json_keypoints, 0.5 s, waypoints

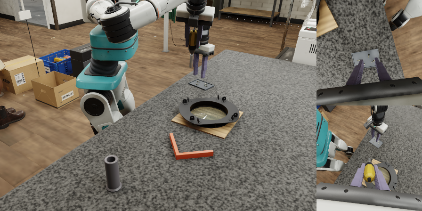R 401 -206 1070, -1 47 -88, 99 -13 -8, 30. L 451 80 821, 0 1 -100, -75 66 0, 39. Base. Camera 377 -1290 1400, -9 87 -49, 99 10 0
{"right": {"points": [402.4, -262.2, 1175.9, 376.8, -202.2, 1072.1, 425.7, -208.9, 1068.1]}, "left": {"points": [451.5, 79.5, 941.2, 429.2, 99.9, 821.3, 473.7, 60.4, 821.0]}, "base": [0.0, 0.0, 0.000]}

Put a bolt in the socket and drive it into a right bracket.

{"right": {"points": [399.9, -250.2, 1176.0, 379.2, -187.1, 1074.2, 417.9, -192.9, 1070.2]}, "left": {"points": [454.7, 78.7, 935.1, 437.7, 103.6, 815.2, 471.8, 54.9, 815.0]}}
